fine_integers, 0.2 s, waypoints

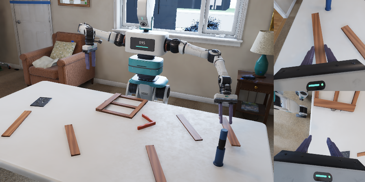R 391 -317 232, -1 0 -100, 100 -1 -1, 68. L 525 698 62, 59 17 -79, 28 -96 0, 44. Base. Camera 1937 678 767, -86 -34 -37, -38 92 3
39122,-31726,23241,-22270,-22049,119,6796,52513,69761,6184,-28585,-4153,-9775,4379,0,0,0

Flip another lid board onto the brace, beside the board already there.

39560,-30732,22933,-22540,-20629,861,7096,52276,67665,6800,-28901,-4780,-9546,3105,0,12,3
